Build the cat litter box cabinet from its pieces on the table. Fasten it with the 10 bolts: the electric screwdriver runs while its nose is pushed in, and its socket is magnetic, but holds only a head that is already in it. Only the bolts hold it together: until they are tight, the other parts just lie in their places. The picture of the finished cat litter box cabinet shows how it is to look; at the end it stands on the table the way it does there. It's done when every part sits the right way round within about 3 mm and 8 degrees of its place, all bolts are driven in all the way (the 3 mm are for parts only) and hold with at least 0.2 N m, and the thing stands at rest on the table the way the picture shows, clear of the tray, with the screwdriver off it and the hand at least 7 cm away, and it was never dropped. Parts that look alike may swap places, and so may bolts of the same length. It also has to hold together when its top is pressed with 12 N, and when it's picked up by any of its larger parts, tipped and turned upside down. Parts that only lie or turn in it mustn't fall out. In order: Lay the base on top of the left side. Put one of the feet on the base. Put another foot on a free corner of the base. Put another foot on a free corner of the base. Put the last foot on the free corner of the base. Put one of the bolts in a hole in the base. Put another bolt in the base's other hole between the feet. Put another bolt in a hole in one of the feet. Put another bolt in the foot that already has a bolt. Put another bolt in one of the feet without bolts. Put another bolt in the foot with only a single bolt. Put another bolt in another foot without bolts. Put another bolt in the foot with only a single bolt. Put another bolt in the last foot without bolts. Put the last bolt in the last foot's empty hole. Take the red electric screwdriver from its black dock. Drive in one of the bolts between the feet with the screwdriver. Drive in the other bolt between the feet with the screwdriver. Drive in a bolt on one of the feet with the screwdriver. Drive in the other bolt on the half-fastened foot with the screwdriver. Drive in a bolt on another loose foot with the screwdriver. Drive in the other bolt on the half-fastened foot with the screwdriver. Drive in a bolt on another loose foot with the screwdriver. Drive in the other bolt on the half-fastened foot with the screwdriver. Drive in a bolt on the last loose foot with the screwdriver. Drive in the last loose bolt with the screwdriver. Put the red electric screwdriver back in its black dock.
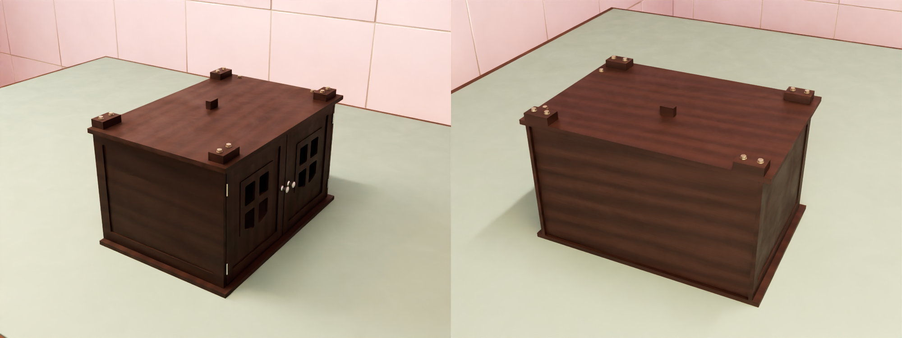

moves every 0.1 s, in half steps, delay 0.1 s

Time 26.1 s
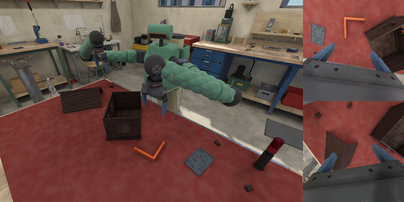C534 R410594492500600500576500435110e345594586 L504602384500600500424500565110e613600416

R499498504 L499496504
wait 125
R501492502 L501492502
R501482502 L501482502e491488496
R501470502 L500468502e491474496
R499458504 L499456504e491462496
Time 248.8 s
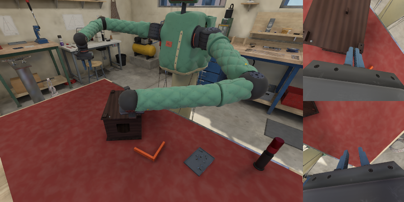C534 R377599508501600500400501492030e384529633 L476617394495579561600500508006e605564378

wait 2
L504498501
L502504499
L501508496
L500510498
L500508500
L502506500
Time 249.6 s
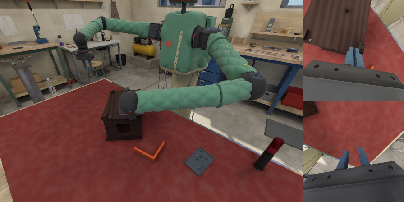C534 R377599508501600500400501492030e384529633 L476618393495579562600500508006e605565378

L502504500
L504502501
L502502500
L502500500
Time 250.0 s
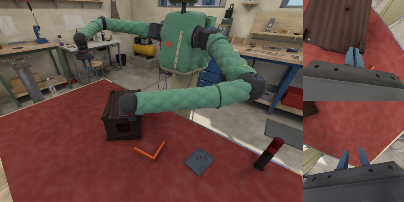C534 R377599508501600500400501492030e384529633 L476620393495579562600500508006e604565378

hold
hold
hold
L504500499
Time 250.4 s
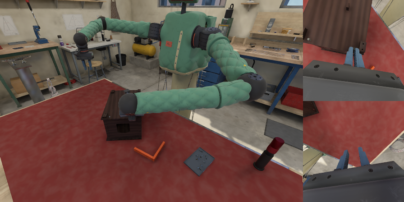C534 R377599508501600500400501492030e384529633 L476620393495579561600500508006e604565378

hold
L504500501
L502500500
L502500500
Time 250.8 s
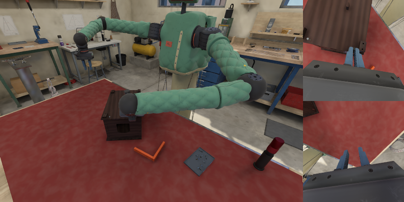C534 R377599508501600500400501492030e384529633 L476621393495579561600500508006e604566378

hold
hold
hold
hold
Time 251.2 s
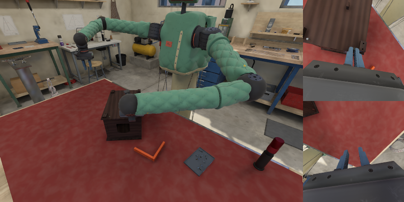C534 R377599508501600500400501492030e384529633 L476621393495579561600500508006e604566378

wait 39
L502500500
L502502500500500500515
L504500501500500500505
hold
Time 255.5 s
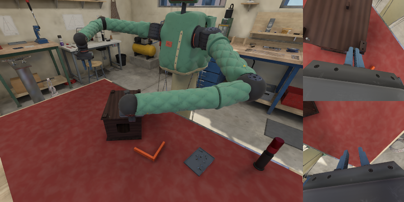C534 R377599508501600500400501492030e384529633 L476622393495579562600500508006e604566378

hold
L502490500
L502474500e486490497
L513468497496500501500
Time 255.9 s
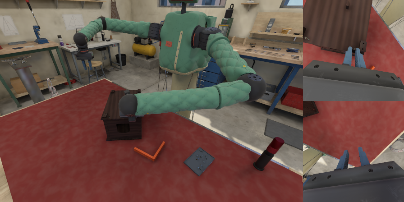C534 R377599508501600500400501492030e384529633 L476621393495579562600500508011e604566378

L534476488486500497500
L557494477477498494500
L573516472471496491500e543476500
L581530470467496490500
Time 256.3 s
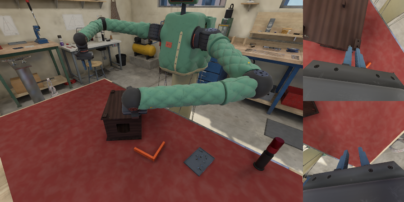C534 R377599507501600500400501492030e384530633 L481617391496584554600499509011e610561378

L581532470464498489500
L581534470463498491500
L577532471465496492500
L581534470463496491500e548486507
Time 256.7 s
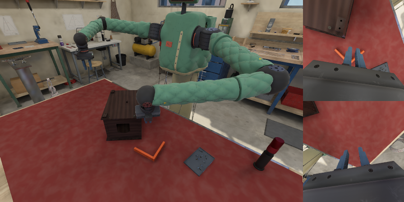C534 R377599508501600500400501492030e384530633 L497624384501595532599495512011e623557378

L582532468463496491500
L580530468463496491500
L577532469465496492500
L577534471465496494500
